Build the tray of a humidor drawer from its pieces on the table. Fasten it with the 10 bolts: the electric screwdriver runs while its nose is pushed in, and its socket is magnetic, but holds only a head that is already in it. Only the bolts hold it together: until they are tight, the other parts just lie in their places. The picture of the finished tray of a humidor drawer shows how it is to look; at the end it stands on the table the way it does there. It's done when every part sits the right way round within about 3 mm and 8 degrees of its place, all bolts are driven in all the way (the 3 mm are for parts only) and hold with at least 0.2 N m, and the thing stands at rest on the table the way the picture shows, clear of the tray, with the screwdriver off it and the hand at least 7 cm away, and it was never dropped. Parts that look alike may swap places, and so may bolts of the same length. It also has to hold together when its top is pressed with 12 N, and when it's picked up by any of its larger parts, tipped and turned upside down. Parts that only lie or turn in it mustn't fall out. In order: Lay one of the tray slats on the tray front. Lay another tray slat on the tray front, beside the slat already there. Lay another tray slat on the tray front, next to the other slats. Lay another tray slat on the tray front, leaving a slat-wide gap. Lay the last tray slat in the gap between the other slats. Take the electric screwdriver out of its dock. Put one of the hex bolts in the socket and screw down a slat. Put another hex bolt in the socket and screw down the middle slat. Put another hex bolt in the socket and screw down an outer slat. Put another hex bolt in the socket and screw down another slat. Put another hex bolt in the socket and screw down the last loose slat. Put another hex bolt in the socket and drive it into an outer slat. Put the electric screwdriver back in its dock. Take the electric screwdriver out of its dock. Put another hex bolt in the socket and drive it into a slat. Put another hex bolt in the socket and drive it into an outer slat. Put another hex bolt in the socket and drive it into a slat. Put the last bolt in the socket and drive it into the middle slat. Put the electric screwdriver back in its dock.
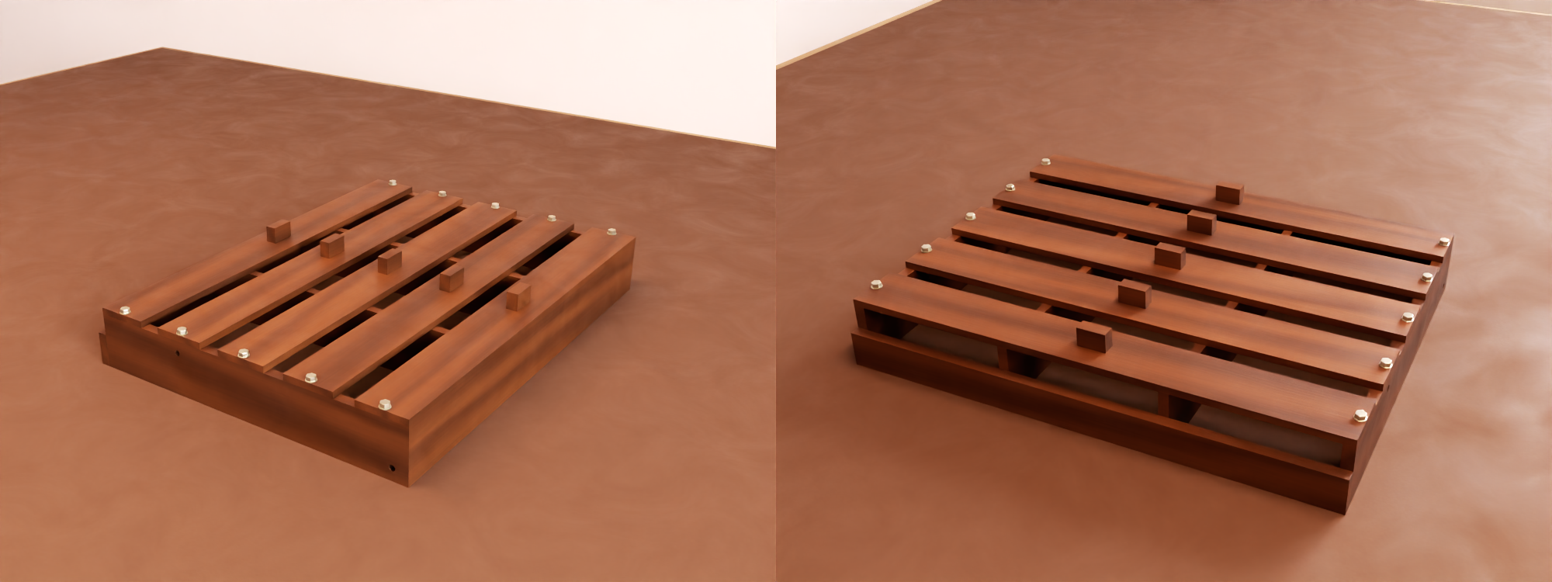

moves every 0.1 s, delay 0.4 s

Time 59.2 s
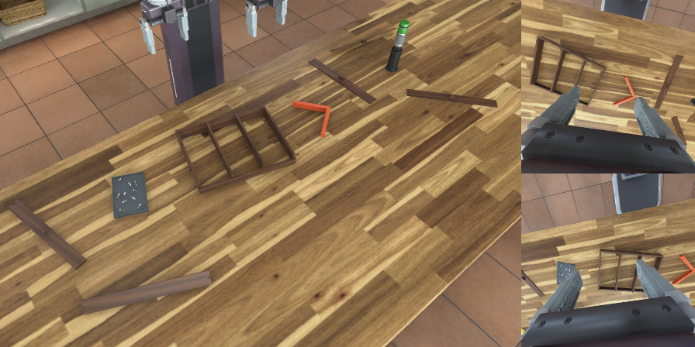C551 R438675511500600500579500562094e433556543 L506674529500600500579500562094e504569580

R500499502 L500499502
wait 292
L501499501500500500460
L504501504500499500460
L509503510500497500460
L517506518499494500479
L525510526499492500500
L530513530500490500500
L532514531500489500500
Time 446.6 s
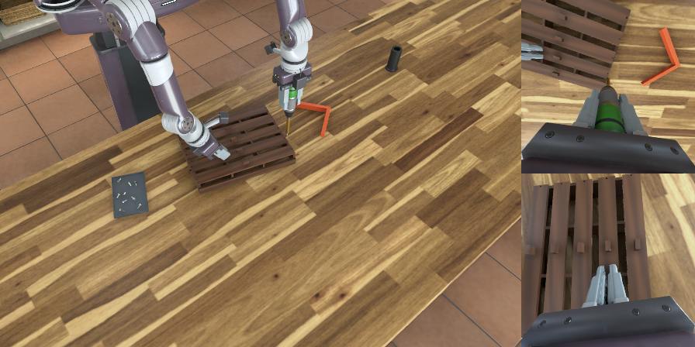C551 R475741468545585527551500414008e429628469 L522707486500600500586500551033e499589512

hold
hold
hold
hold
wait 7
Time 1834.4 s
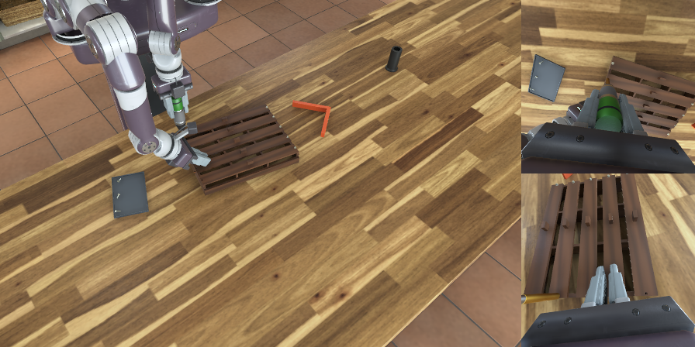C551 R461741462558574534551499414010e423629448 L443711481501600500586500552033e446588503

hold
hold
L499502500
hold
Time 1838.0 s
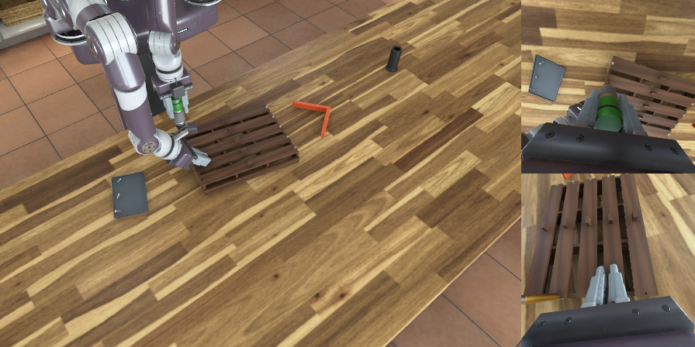C551 R461741462558574534551499414010e423629448 L443711481501600500586500552033e446588503

hold
hold
hold
hold
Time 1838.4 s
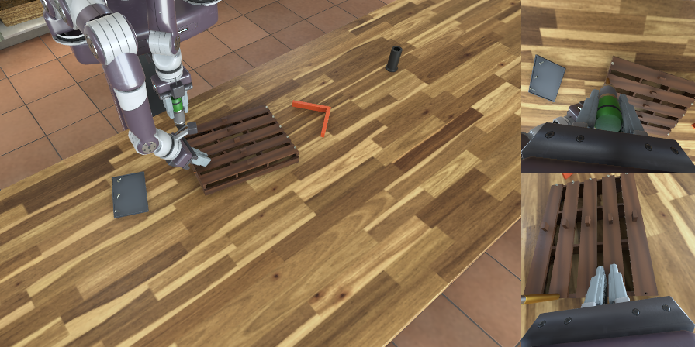C551 R461741462558574534551499414010e423629448 L443711481501600500586500552033e447588503

hold
hold
hold
hold
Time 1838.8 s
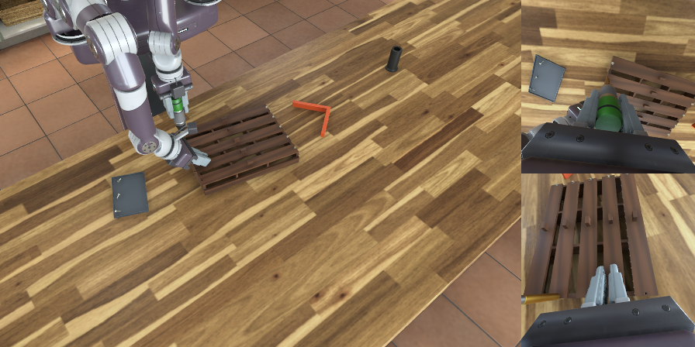C551 R461741462558574534551499414010e423629448 L443711481501600500586500552033e447588503

hold
hold
hold
hold
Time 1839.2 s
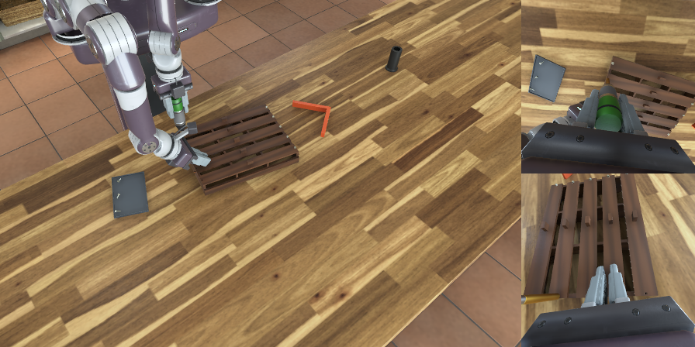C551 R461741462558574534551499414010e423629448 L443711481501600500585500552033e447588503

hold
hold
hold
hold
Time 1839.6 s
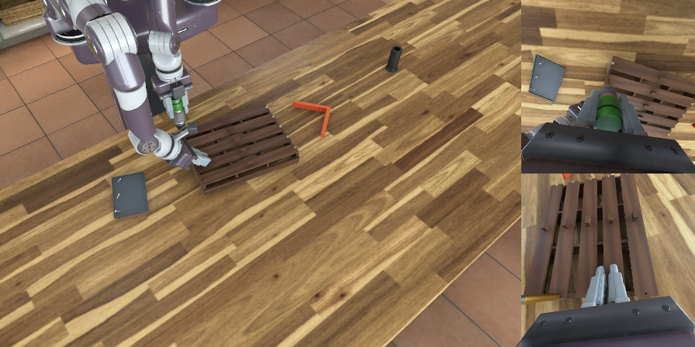C551 R461741462558574534551499414010e423629448 L443711481501600500585500552034e446588503

hold
hold
hold
hold
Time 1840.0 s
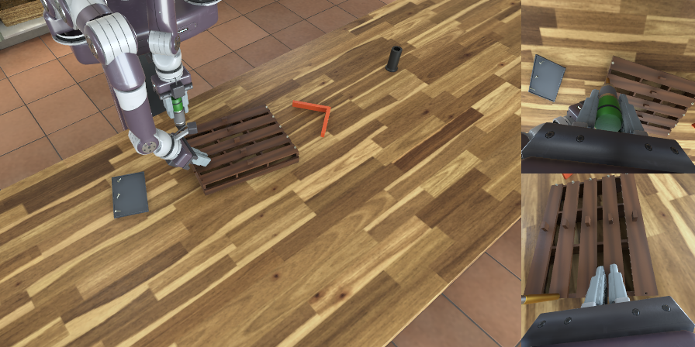C551 R461741462558574534551499414010e423629448 L443711481501600500585499552033e446588503

hold
hold
hold
hold
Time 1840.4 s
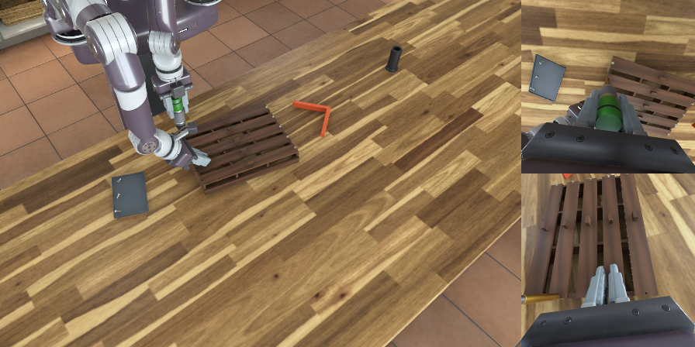C551 R461741462558574534551499414010e423629448 L443711481501600500586500552034e447588503

hold
hold
hold
hold
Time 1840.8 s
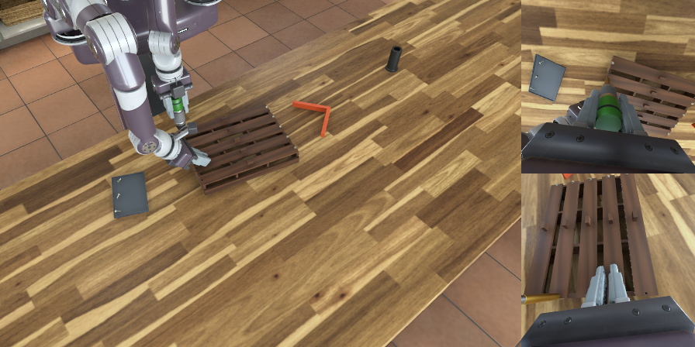C551 R461741462558574534551499414010e423629448 L443711481501600499585500552034e446588503

hold
hold
hold
hold
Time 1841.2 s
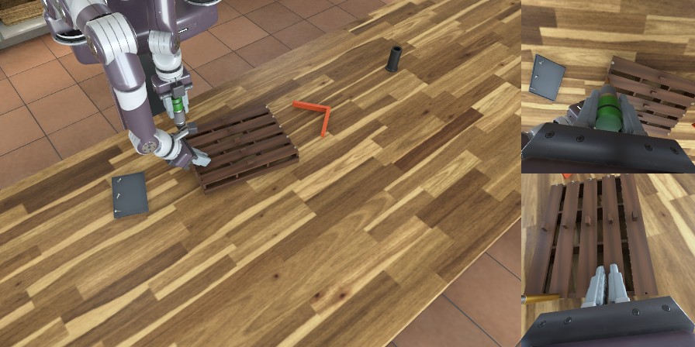C551 R461741462558574534551499414010e423629448 L443711481501600499586500552034e446588503

hold
hold
hold
hold
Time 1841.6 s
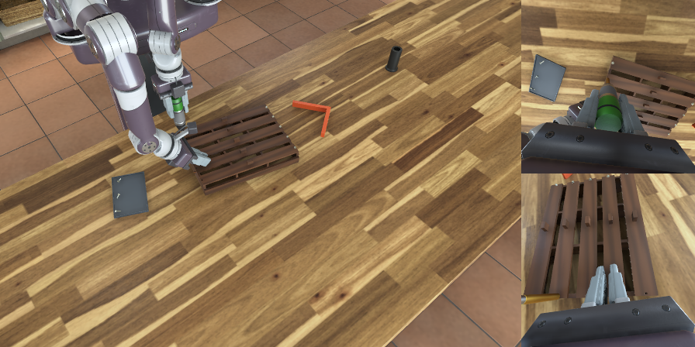C551 R461741462558574534551499414010e423629448 L443711481501600499586500552034e446587503

hold
hold
hold
hold
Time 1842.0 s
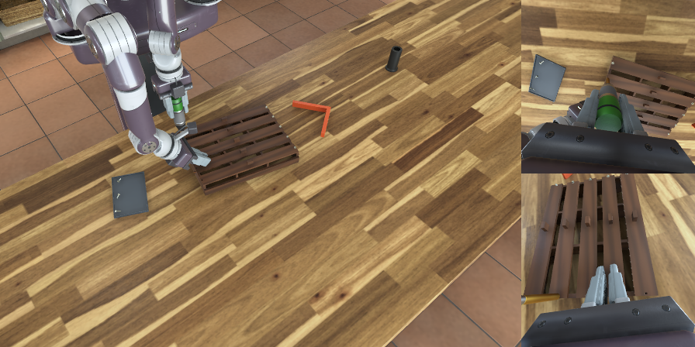C551 R461741462558574534551499414010e423629448 L443711481501600500586500552033e447587503

hold
hold
hold
hold
